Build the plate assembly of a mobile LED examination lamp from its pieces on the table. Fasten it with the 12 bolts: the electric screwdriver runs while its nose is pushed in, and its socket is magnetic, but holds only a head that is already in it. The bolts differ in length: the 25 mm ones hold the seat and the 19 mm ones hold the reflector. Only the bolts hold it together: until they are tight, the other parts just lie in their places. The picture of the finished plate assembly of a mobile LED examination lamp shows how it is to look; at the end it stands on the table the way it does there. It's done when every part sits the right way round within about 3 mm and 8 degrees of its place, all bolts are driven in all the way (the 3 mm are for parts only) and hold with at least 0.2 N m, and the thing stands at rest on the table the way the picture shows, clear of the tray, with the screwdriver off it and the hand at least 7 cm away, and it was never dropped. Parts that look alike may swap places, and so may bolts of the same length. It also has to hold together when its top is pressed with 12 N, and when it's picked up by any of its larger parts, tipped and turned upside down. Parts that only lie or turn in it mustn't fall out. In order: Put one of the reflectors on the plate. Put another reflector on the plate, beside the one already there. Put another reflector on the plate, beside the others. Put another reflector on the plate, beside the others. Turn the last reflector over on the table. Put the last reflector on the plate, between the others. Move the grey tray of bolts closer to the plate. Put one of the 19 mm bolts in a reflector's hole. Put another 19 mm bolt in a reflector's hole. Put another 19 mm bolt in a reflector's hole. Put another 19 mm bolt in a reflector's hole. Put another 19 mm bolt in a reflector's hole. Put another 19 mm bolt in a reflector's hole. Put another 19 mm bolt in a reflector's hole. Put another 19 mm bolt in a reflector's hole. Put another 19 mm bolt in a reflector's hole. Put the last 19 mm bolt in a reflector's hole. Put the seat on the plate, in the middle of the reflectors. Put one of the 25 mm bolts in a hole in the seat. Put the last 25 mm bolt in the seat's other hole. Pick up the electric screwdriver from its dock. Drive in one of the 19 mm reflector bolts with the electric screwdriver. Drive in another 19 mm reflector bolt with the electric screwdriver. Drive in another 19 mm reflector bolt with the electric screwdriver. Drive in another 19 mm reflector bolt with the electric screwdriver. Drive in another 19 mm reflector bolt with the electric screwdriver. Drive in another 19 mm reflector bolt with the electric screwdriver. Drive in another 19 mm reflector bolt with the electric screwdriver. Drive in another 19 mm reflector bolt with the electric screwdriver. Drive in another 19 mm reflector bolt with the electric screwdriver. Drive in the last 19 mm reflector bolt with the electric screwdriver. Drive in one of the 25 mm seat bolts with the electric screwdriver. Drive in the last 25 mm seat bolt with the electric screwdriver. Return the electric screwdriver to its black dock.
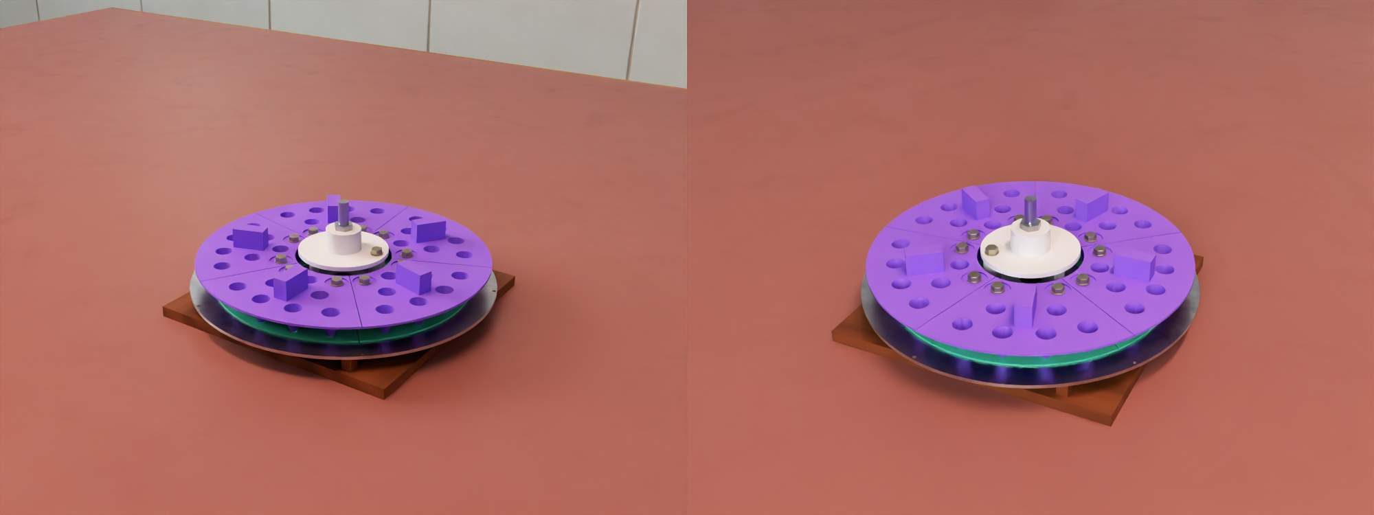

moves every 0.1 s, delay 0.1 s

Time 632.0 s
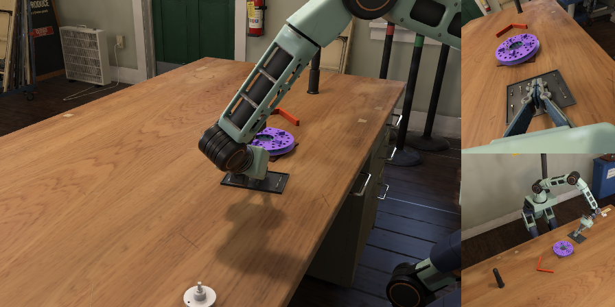C525 R517617485531557576593500463002e551509438

hold
hold
hold
R500498499
R500500500
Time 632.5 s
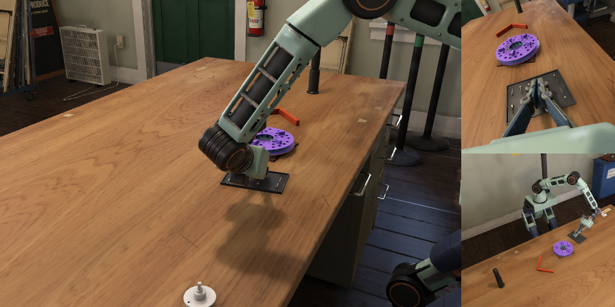C525 R517617485531557576593500463002e551509438

hold
hold
R500500500500500500510
hold
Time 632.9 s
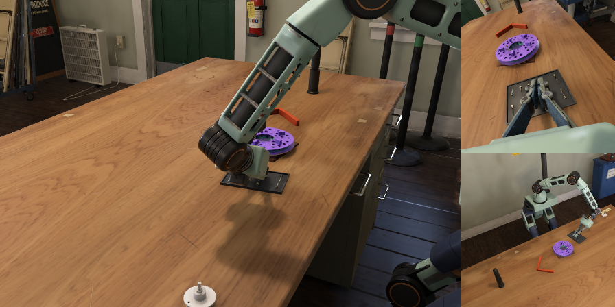C525 R517617486531557576593500463003e551509438

hold
R500501500
hold
hold
hold
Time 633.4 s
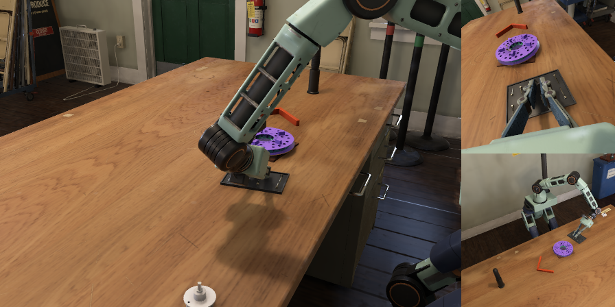C525 R517617485531557576593500463012e551509438

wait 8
R500499500
R500497500
R501494500
R501492500500500500510
R500491500
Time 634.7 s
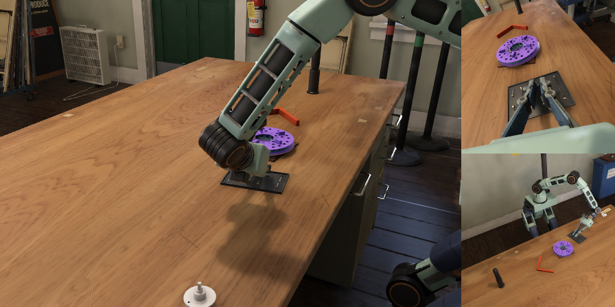C525 R517614485531557576593500463012e552507438

R500492500
R500494500
R501497500
R501499500
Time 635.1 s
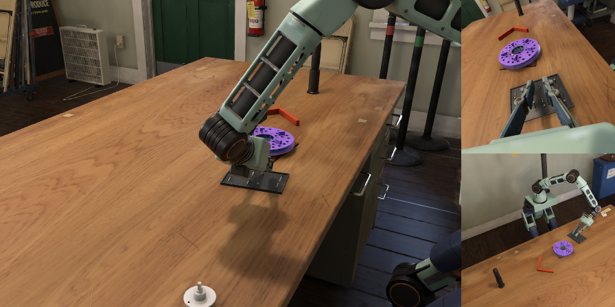C525 R517612485531557576593500463022e553505438

hold
hold
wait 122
R500500500500499500500
R500500500500497500500
